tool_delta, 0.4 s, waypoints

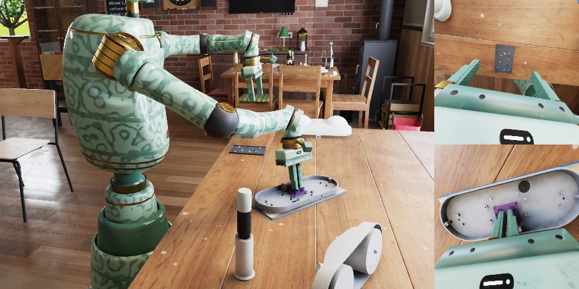R 240 500 1062, 11 98 -16, -84 1 -54, 6. L 152 295 1483, 15 99 0, -35 5 -93, 110. Base. Camera 542, -1 32 95, 100 2 0

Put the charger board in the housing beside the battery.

R500501501500500499514 L500500500 B500501500
